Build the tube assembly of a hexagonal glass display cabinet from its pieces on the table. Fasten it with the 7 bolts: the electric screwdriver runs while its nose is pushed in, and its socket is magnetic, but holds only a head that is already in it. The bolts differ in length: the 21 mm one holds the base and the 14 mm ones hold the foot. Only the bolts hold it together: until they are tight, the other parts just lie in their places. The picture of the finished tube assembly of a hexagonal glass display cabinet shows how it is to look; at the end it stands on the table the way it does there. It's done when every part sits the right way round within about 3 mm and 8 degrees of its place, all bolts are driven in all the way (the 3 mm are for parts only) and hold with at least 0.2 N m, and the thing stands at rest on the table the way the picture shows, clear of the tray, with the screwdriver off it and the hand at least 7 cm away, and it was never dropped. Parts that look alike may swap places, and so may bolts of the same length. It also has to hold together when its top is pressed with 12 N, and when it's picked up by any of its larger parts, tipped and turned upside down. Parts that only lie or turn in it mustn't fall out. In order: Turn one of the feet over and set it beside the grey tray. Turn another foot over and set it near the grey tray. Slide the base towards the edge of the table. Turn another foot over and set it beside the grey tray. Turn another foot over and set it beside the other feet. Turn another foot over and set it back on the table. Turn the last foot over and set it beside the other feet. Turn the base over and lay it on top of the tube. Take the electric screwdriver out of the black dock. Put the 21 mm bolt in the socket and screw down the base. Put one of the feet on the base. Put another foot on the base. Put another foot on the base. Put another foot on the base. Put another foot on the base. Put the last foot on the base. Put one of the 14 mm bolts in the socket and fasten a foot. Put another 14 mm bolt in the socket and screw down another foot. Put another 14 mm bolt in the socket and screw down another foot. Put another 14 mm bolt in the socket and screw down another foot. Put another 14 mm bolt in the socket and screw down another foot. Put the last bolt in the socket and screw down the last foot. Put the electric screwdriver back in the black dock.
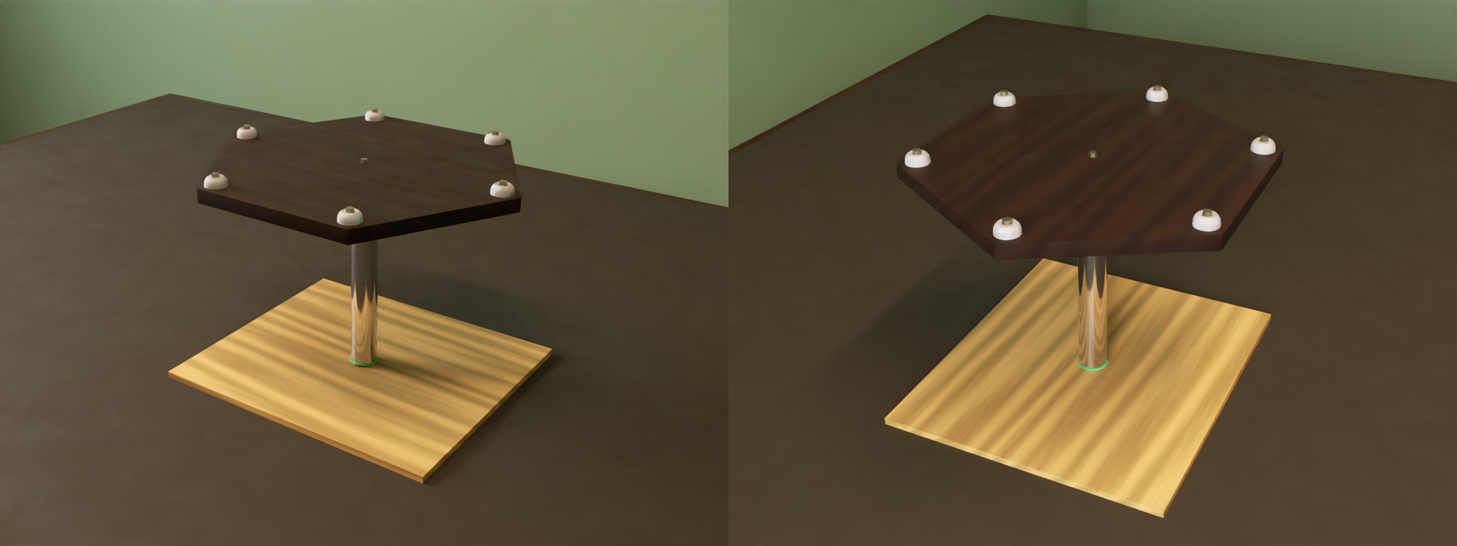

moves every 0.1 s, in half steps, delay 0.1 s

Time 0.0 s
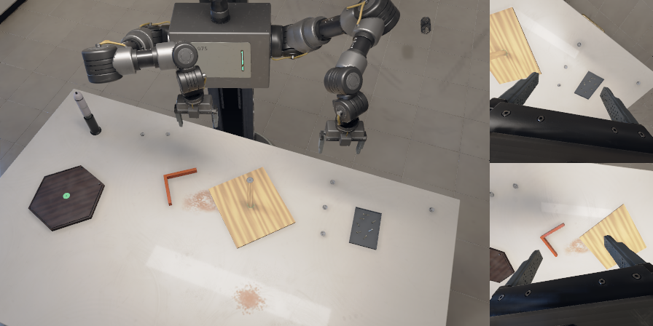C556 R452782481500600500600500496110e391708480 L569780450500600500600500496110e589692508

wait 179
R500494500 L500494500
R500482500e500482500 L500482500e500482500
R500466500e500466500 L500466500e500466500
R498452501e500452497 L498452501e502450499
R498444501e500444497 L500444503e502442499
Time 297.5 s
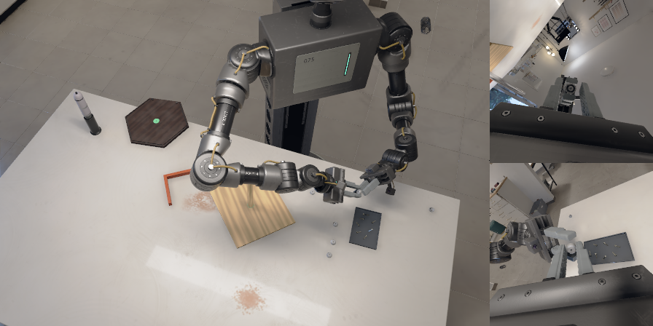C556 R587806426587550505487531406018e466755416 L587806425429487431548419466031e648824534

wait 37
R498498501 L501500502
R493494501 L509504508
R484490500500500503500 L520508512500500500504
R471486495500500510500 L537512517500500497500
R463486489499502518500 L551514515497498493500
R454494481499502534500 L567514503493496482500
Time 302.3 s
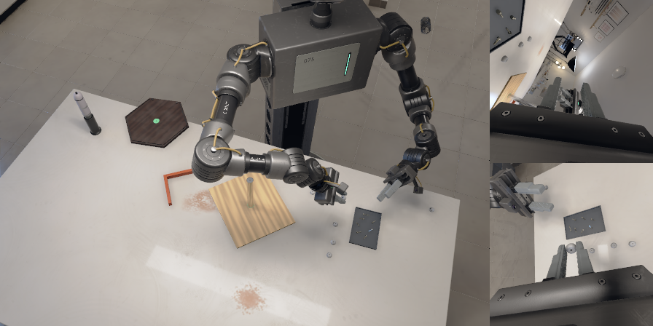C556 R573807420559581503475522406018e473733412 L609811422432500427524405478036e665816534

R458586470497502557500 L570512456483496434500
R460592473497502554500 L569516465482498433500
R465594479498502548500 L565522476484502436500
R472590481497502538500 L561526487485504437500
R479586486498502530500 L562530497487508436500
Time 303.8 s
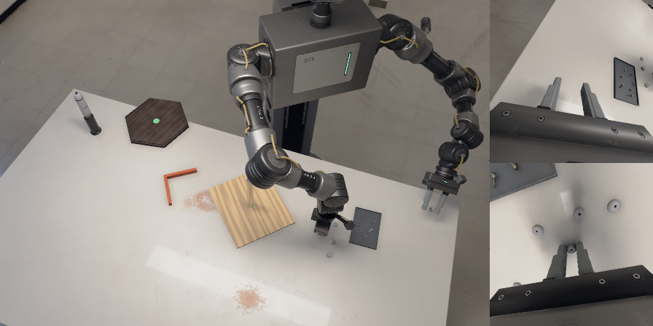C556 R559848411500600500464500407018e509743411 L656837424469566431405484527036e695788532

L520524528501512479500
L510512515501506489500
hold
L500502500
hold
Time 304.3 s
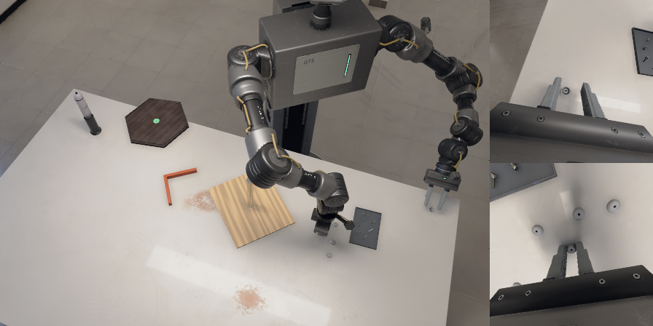C556 R559848411500600500464500407018e510742411 L661843430476571434407501535036e697787535

hold
hold
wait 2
R500502500
R500504500
R500508500
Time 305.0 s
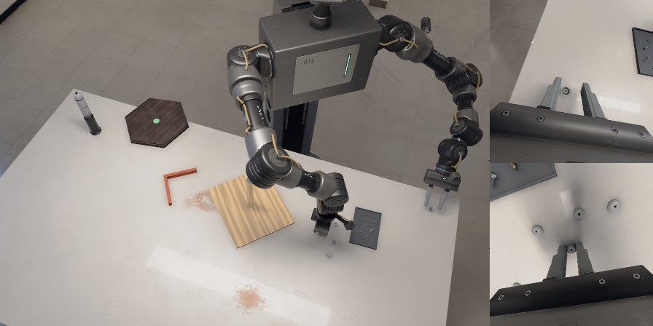C556 R559848411500600500464500407018e510743411 L661843430475571434406500535036e697787535

R500508500
R500508500
R500506500
R500506500
R501506502
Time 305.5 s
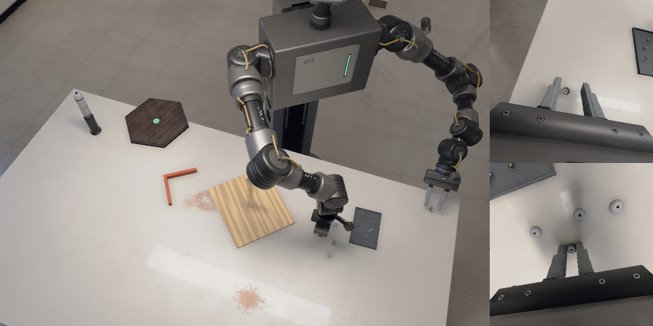C556 R559850411500600500464500407018e510744412 L661843430475571434406500535036e697787535

R500500500
hold
hold
hold
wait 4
R500500500500500500512
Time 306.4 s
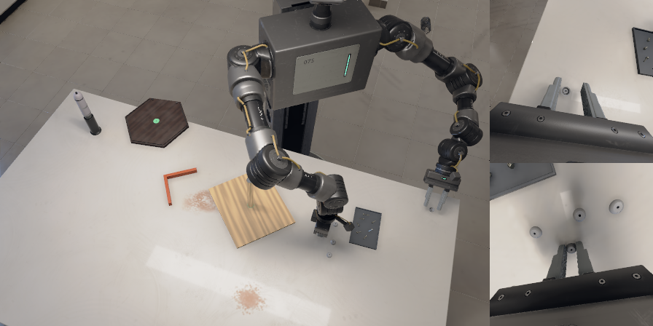C556 R559850411500600500464500407018e510744412 L661843430475571434406500535036e697787535

hold
hold
hold
R500498500
R500488500
R500476500
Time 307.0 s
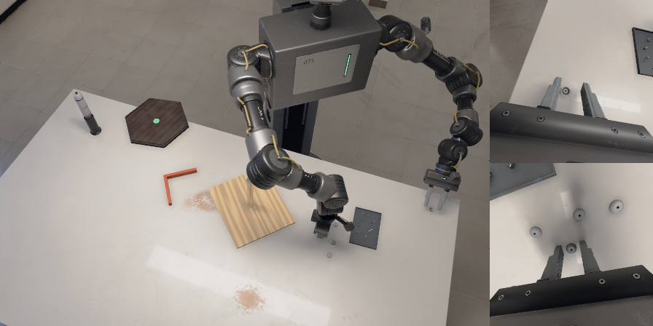C556 R559850411500600500464500407030e510744412 L661843430475571434406500535036e697787535

R500462500
R503452500
R500464500
R500484500
hold
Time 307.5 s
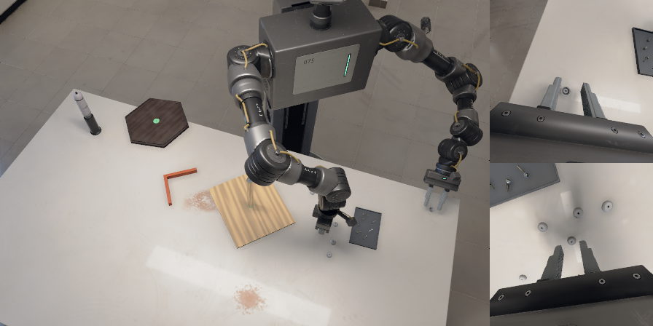C556 R560841411500600500464500407030e509738411 L661843430475571434406500535036e697787535

hold
hold
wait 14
L500500500500500500496
L502502499
L504504499500500500496
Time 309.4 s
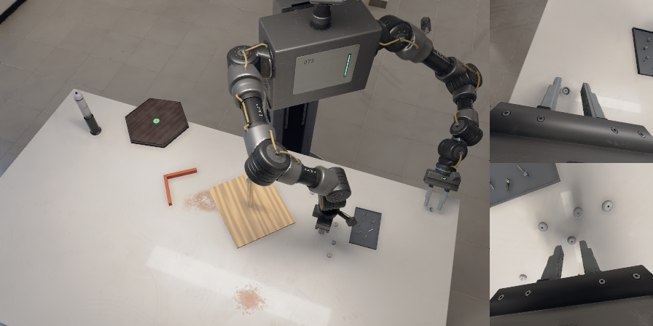C556 R560841411500600500464500407030e509738411 L661843430475571434406500535032e697787535

L507506499
L510508500
L507510499
L503510500
L498510501
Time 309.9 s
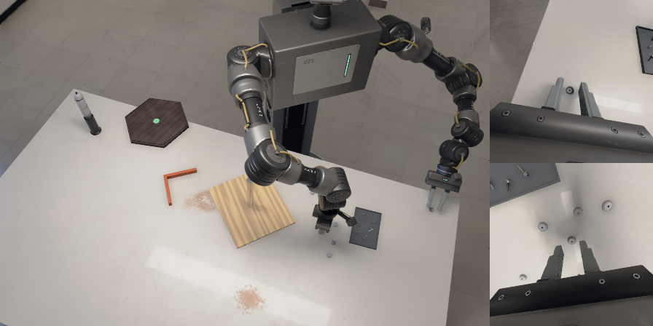C556 R560841411500600500464500407030e509738411 L662844430475571434406500535028e697788535

L498510501
L500510500
L500510500
L500510500
L499510498
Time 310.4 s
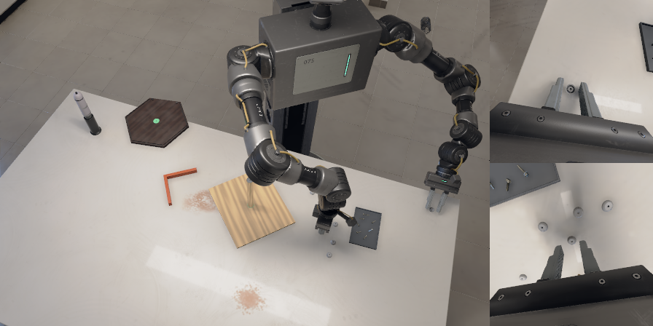C556 R560841411500600500464500407030e509738411 L662847430475571434406500535028e696789536

L500508500
L498506501
L500500500
hold
hold
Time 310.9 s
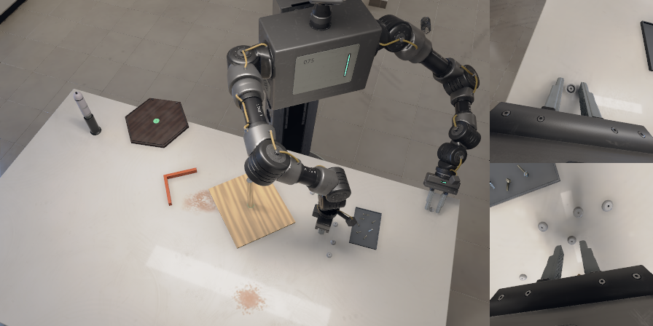C556 R560841411500600500464500407030e509738411 L662848430475571434406500535028e695789536

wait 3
L498500501
hold
L498498501500500500496
hold
hold
L500498500500500500496
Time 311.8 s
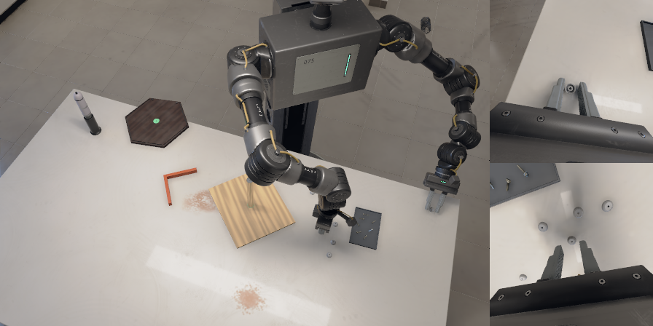C556 R560841411500600500464500407030e509738411 L662848430475571434406500535024e695789536

hold
L500498500500500500496
hold
L500500500500500500496
hold
L500500500500500500496
hold
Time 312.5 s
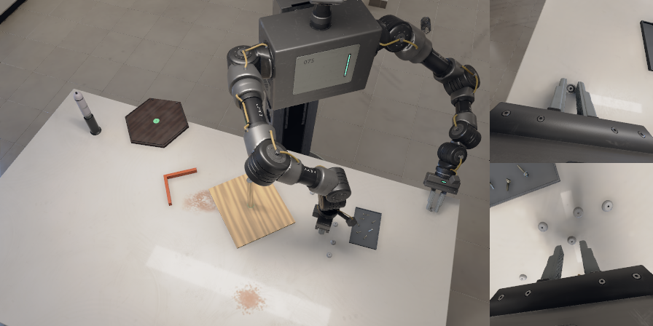C556 R560841411500600500464500407030e509738411 L662848430475571434406500535017e696789536

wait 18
R501496502500500497505 L500496500
R504486505500500490500 L500490500
R509470511501500479500 L500478500
R517450517501498463497 L496466501500498503500
R520430525503496449500 L486456501499496508500
R526410533504496438500 L472452500499490521500
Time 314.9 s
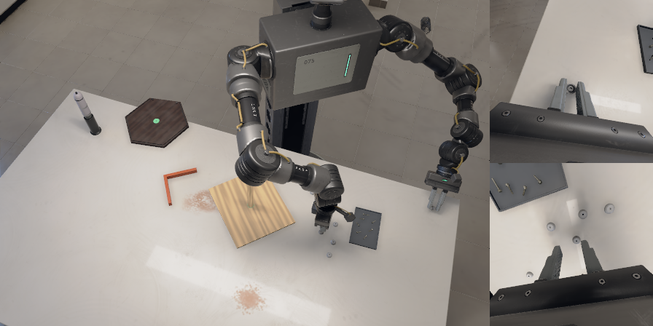C556 R562836413514599501465505406035e499736410 L662844430475571434406500535017e697788536

R529400536504498432500 L455452495499484534500
R530396535503498431500 L441460494499478550500
R529398533503498431500e371534532 L432466493501474558500
R529404533501496435500 L430470493502474563500
R529418530500498443500 L428470494502476563500
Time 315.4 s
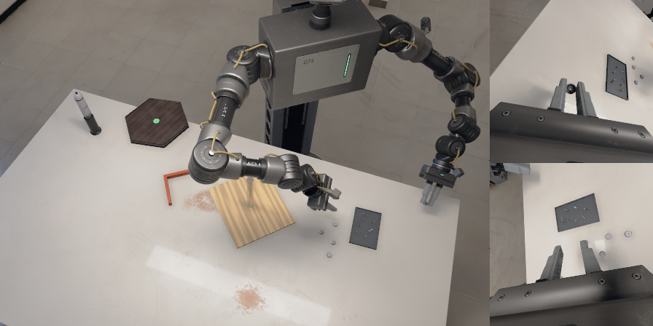C556 R569812421564577503476524406032e465739414 L651834429464561429407469520017e696789537

R534442524502498455500 L430474493505480563500
R539466517502498468500 L428472494506482562500
R539496510501500482500 L431470494507484563500
R536512507501500492500 L428470497510486566500
R527514504 L425468496511490568500
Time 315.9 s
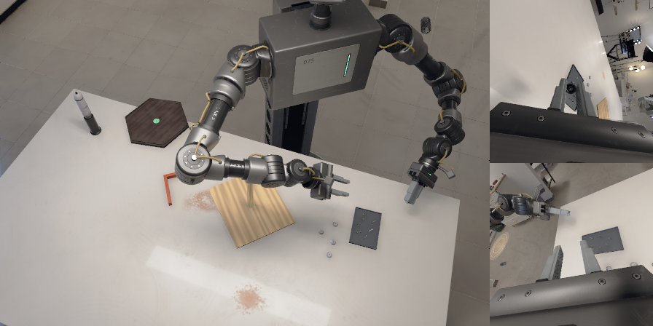C556 R577799426586551504487531406032e456749418 L633826427450541424435424502017e688799540

R516508500 L425466496513494567500
R506504501 L429468495515496563500
L431470494515498563500
L429472495517500563500
L428470497519504565500
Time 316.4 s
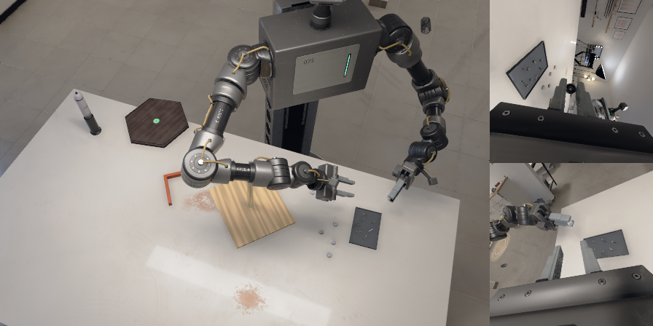C556 R581801426586550505487531406032e460752417 L614819426437517424487402488017e676810539

L429470498520508566500
L431470497519510562500
L433470497517510553500
L439470498514508543500
L449474497510506528500
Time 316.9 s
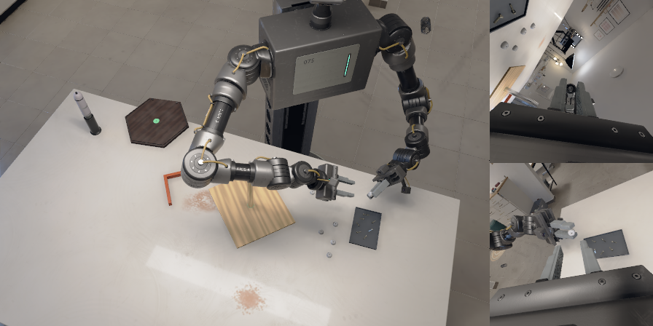C556 R581801426586550505487531406032e460752417 L597811425430493429537412471017e661819536

L462478497504504515500
L476484499
L484492500
L493496501500500500500
hold
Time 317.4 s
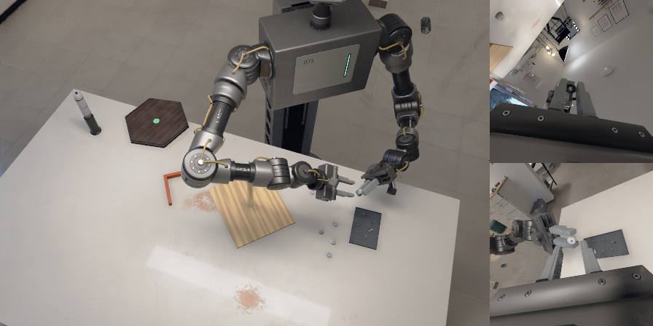C556 R581801426586550505487531406032e460752417 L588806425429487431548419466017e655823533

hold
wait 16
R503502500
R508504501
R517508502
R526512500
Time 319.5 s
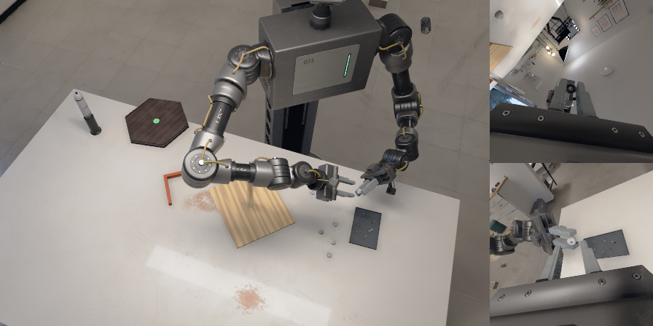C556 R582802426586550505487531406032e461752417 L587806425429487431548419466017e654823533

R527514499
R523514500500500500497
R516510500e519502495
R508506501
R503502500500500500497
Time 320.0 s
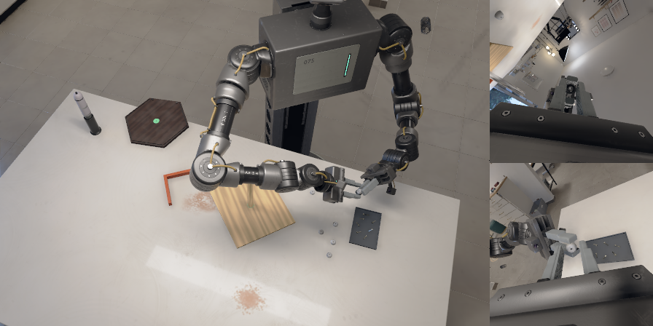C556 R587805426586550505487531406029e466755415 L587806425429487431548419466017e654823533

hold
R500500500500500500497
hold
R500500500500500500497
hold
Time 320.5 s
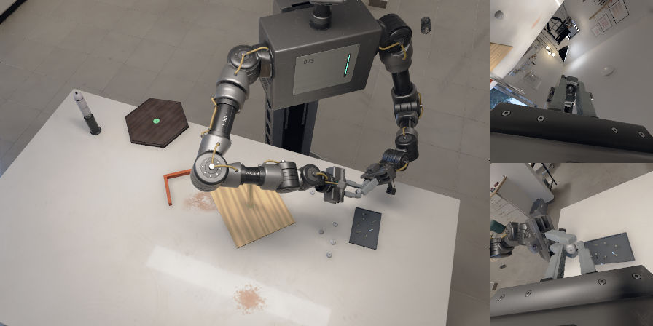C556 R588805426586550505487531406023e467754415 L587806425429487431548419466017e654823533

R498500501500500500497
hold
R500500500500500500497
hold
hold
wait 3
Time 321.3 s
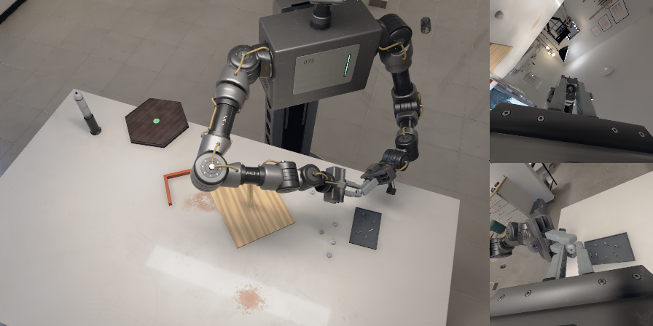C556 R588805426586550505487532406018e467754415 L587806425429487431548419466017e654823533

hold
hold
hold
hold
hold
hold
hold
hold
L500500500500500500515
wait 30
R497498500 L503500503
R489494499498500501500 L511504507
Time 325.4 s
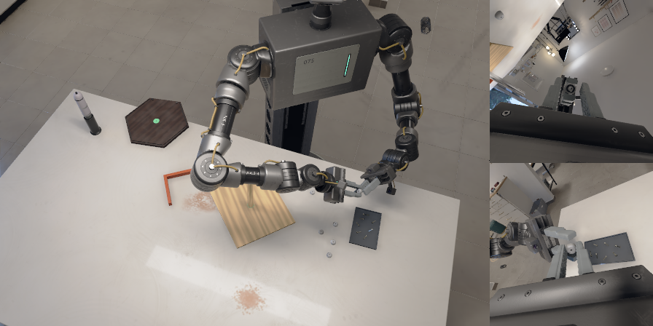C556 R588805426586550505487532406018e467754415 L587806425429487431548419466032e654823533

R476494496498500504500 L523508515
R464502488497500513500 L537512524499500498500
R456518477496498524500 L552512530495500491500
R448542465493494539500 L569506534488498482500
R444560456490492552500 L577500535480496469500
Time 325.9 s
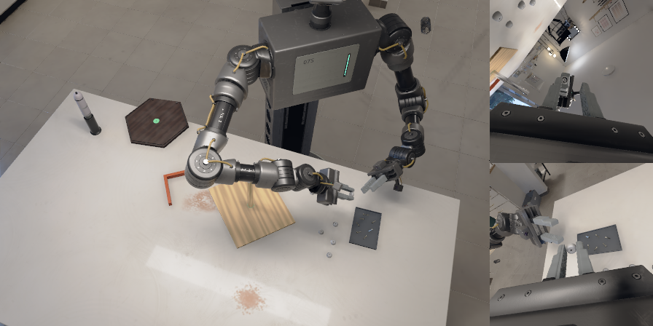C556 R579807423580560504485527405018e464749415 L596808430429488431545416468032e660820539

R444572450488490558500 L579488531473496460500e564460538
R443578446487490564500 L574476528469496453500
R442582441489490566500e605450480 L574470528466496448500
R440580438490488567500 L575470527465498444500
R445576442492488563500 L573472526463500445500
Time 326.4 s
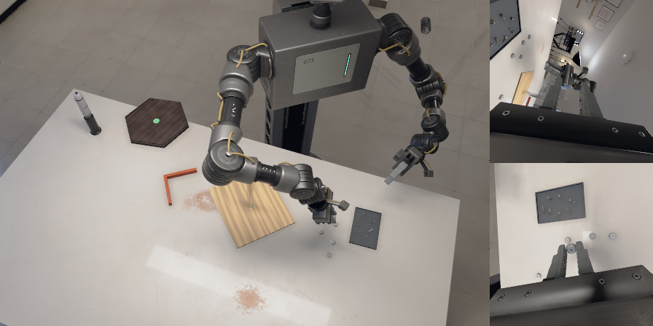C556 R565826410540592503484510402018e479737411 L616804438429498430509401493032e676809548

R454570450494490556500 L568474527464500446500
R465566459494492546500 L571472527463502445500
R475560472496494534500 L573470526464504442500
R486554486498496520500 L574472525465506444500
R493544495 L573470523466508445500
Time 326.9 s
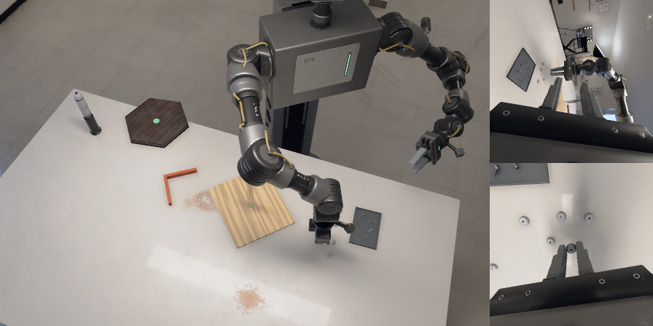C556 R556842400502600501489501401018e504737410 L634797444430511430462411524032e693790555

R497532500 L571470525466508445500
R500520500 L571468527466510445500
L569470529466512445500
L574470528467514447500e530406527
L575472527467516447500
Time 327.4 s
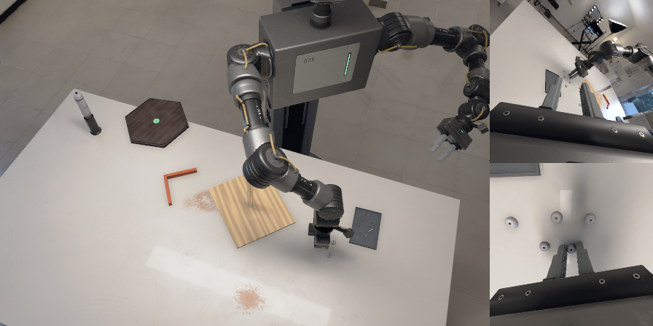C556 R555848399500600501489501401018e508742411 L653790451432524430430449550032e704766563

L574472525467516447500
L566474524469516453500
L554480523476514460500
L538486515483510473500
L524492511491506482500
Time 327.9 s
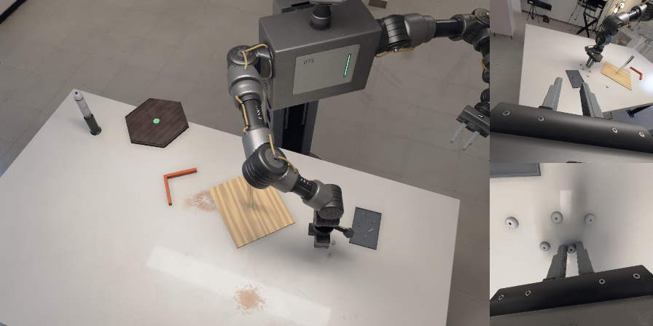C556 R555848399500600501489501401018e507742411 L669783457435533432426494567032e706753569

L511498504495504491500
L504500502
L500500500
hold
hold
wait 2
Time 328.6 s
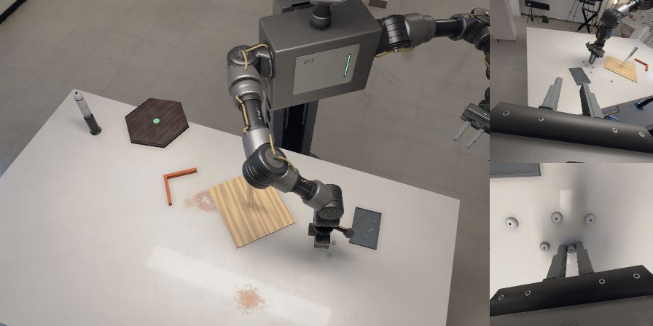C556 R555848399500600501489501401018e507742411 L671783458435535432428500569032e706753570

hold
R500502500
R497506500
R497508500
R496508498
R497506500
R499506498
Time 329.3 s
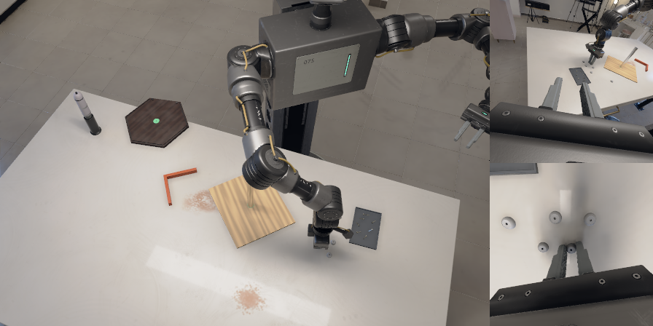C556 R555850399500600501489501401018e507743411 L671783458435535432428500569032e706753570

R499506498
R500500500
hold
hold
hold
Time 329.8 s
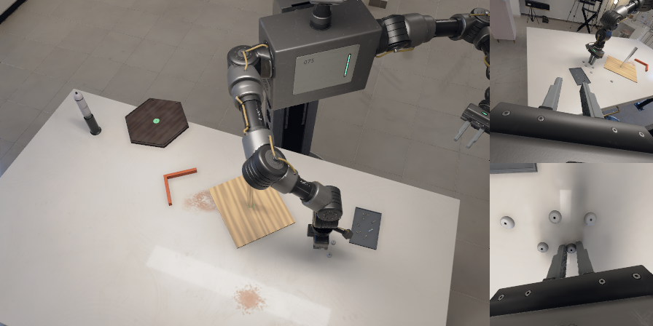C556 R555850399500600501489501401018e507744411 L671783458435535432428500569032e706753570

hold
hold
hold
R500498497
R500498497500500500512
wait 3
